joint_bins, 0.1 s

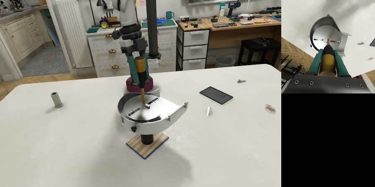R joints 0 17 83 -16 83 -66, 438 31 306, 16 13 -98, -64 77 -1, 36. Camera 993 50 613, -83 -4 -56, 1 100 -9

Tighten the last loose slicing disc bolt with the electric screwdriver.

128 128 127 128 129 127 0
